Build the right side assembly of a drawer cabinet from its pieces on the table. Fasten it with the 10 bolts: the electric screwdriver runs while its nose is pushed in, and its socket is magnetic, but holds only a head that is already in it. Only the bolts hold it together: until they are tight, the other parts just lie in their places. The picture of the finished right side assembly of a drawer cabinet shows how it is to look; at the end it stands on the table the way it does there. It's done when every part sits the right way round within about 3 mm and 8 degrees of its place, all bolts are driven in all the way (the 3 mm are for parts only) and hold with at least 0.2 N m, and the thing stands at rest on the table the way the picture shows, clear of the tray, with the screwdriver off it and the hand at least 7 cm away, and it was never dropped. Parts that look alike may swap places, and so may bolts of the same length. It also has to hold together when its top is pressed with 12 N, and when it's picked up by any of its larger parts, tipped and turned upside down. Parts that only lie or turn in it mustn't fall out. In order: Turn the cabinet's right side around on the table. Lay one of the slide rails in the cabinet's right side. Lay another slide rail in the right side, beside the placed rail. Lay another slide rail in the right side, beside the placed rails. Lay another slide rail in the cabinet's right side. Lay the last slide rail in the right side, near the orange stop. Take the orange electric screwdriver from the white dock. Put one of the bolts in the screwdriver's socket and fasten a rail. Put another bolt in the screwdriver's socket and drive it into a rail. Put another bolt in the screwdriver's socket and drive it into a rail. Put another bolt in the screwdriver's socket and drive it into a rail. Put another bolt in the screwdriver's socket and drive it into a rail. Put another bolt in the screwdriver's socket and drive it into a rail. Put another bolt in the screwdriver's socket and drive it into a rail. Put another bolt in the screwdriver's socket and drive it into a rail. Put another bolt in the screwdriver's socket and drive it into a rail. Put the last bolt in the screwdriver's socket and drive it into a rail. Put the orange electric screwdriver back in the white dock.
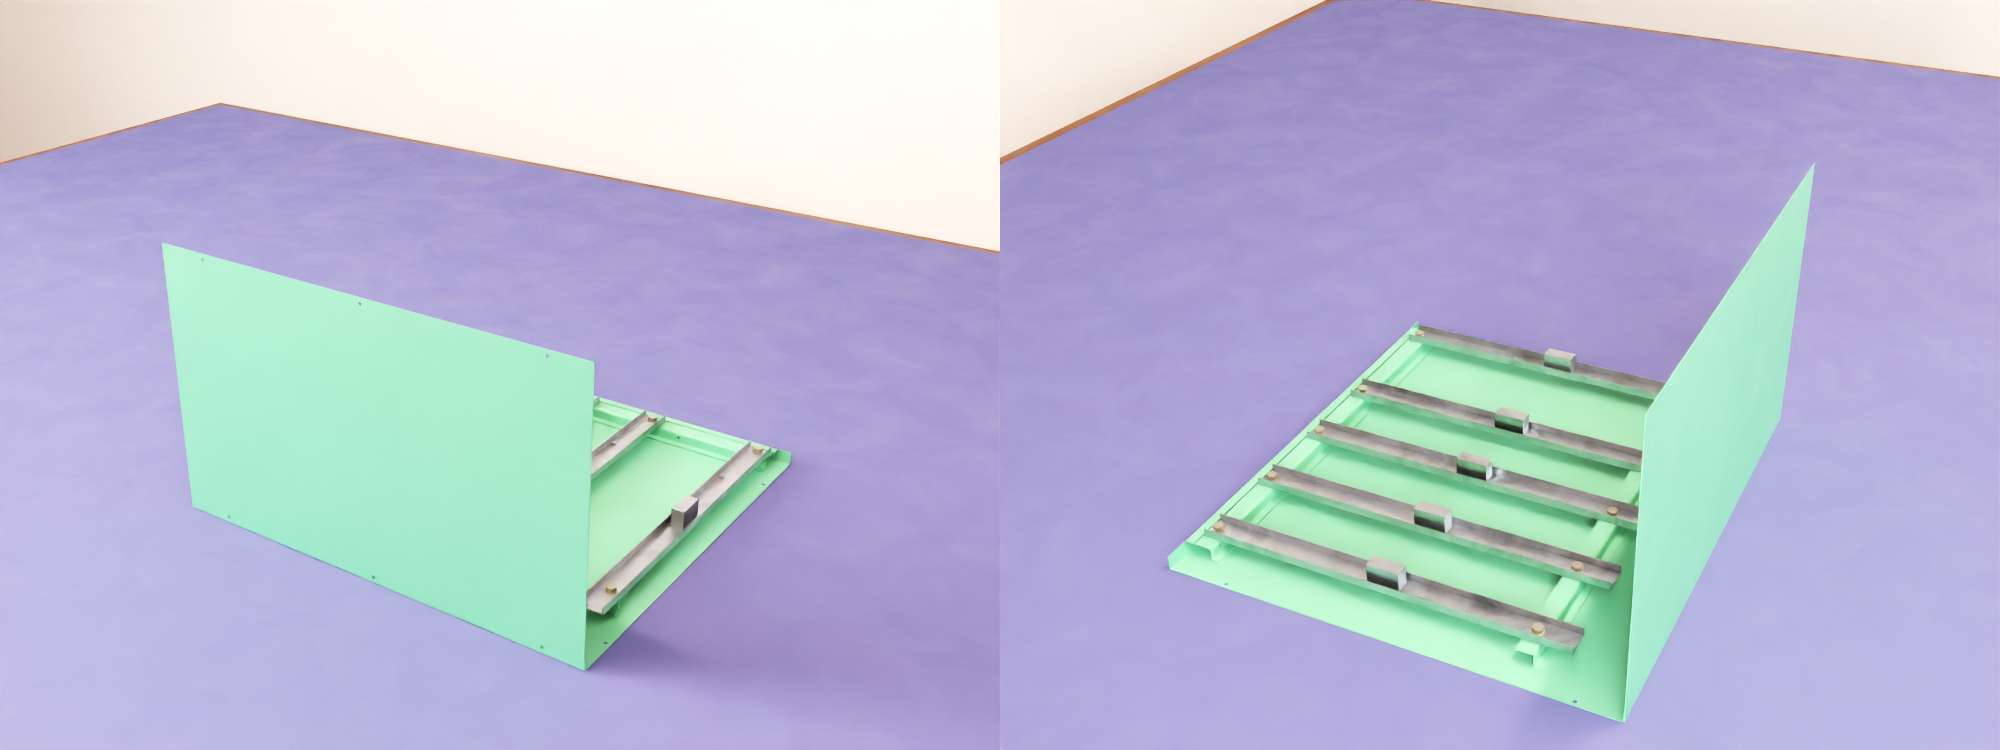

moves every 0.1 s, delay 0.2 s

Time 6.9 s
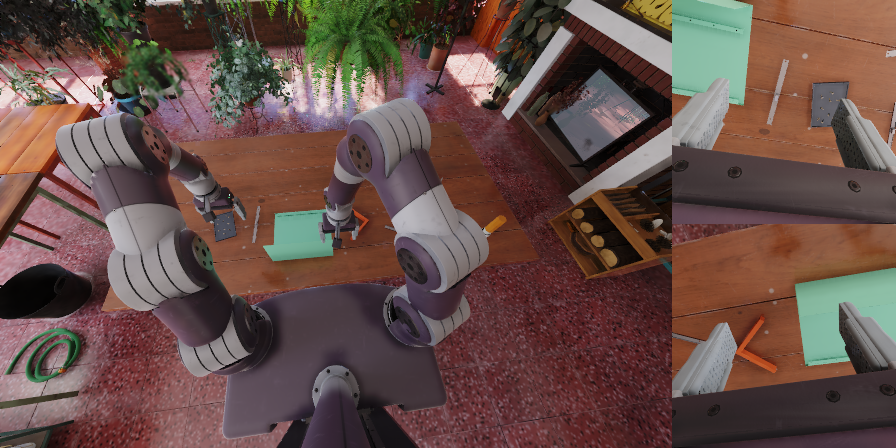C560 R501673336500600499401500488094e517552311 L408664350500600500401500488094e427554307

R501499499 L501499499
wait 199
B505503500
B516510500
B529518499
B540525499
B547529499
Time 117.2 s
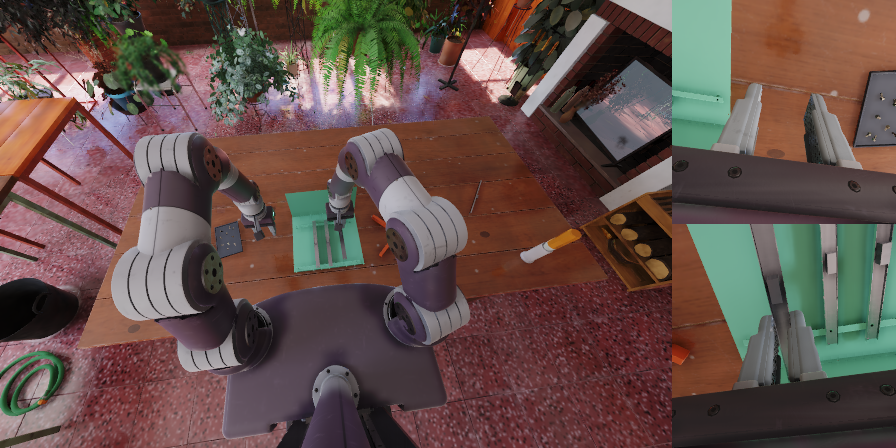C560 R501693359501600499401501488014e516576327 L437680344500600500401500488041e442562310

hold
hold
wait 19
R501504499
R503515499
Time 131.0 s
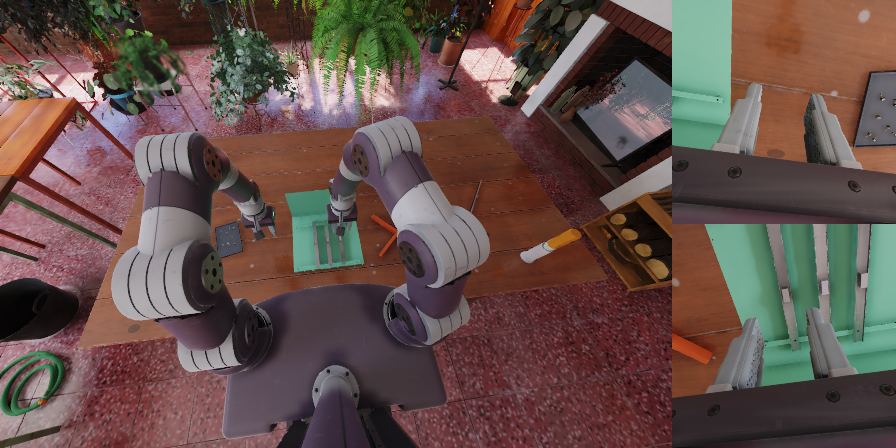C560 R504681349501600500401501487041e519563318 L437680344500600500401500488041e442562310

B506507500
B516518500
R498500500 L498500501 B527529500
B534536500
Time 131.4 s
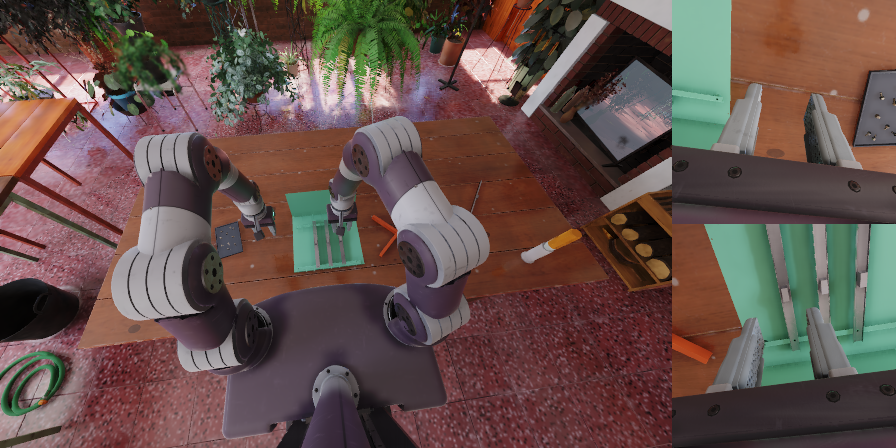C560 R503681350500600500401500487041e515563321 L436680345499600500401499488041e439562312

B535539501
B532536501
B525528500
B515516500
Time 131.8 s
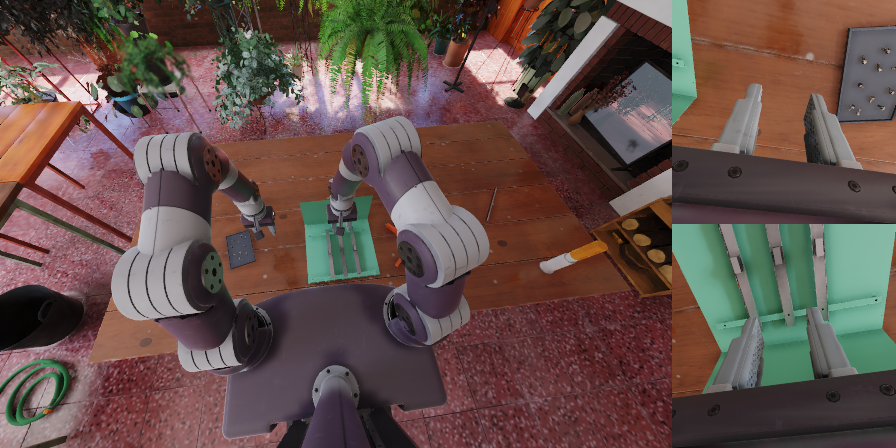C560 R504681349501600499401501487041e517563319 L437681344500600500401500488041e441562310

hold
hold
hold
hold
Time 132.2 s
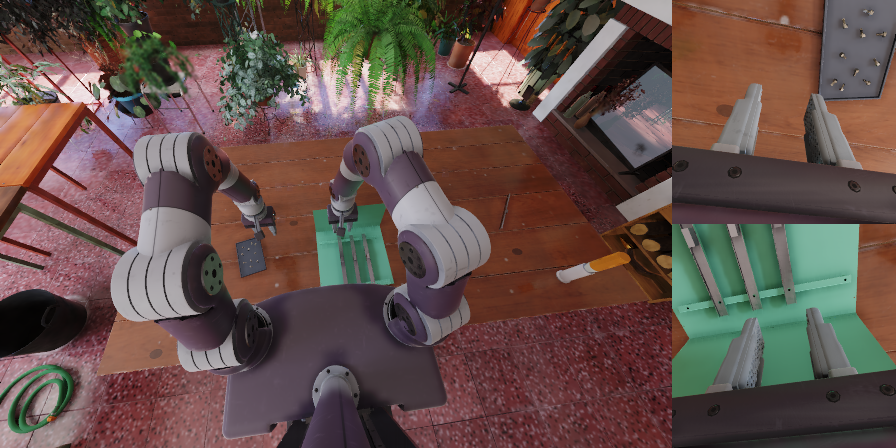C560 R505681348501600499401501487041e520563317 L438680343500600500401500488041e443562309

hold
hold
hold
hold
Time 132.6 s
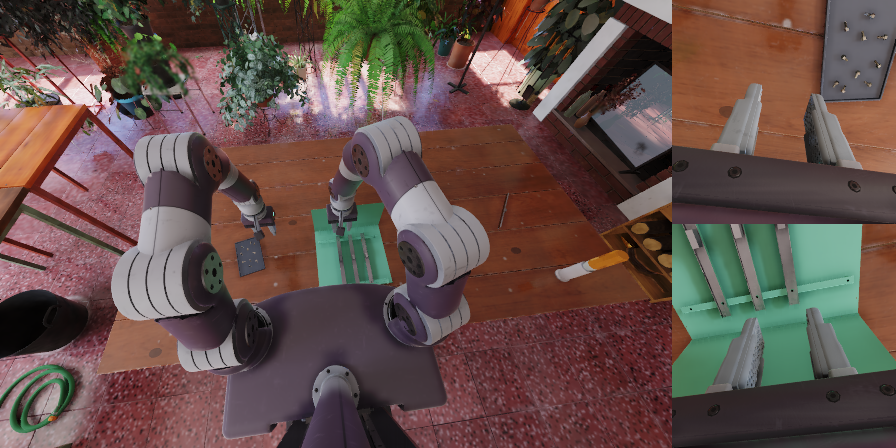C560 R504681349501600499401501487041e519563318 L437681344500600500401500488041e442562310

hold
hold
hold
L499499499
